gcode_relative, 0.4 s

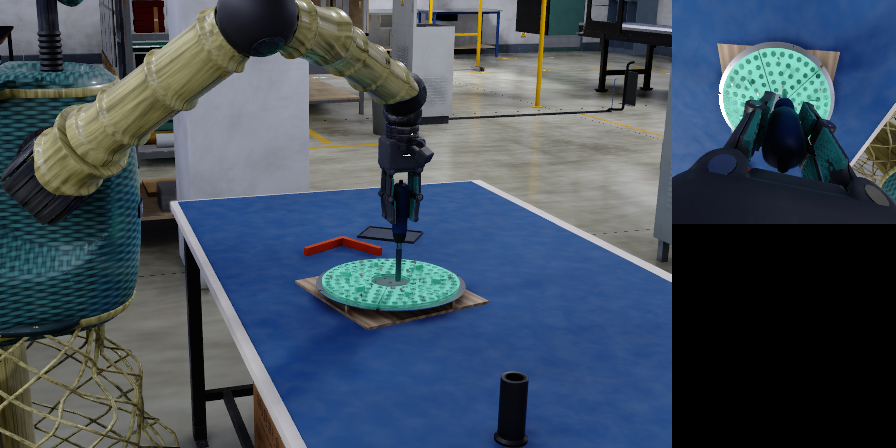R 712 -121 195, 0 2 -100, -99 -15 0, 34. Base. Camera 370 -1765 646, 12 95 -27, 99 -13 0

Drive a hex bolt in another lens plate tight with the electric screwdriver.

G91 G1 X-32.9 Y17.6 Z11.2 A0.0 B0.0 C0.0 S24.0
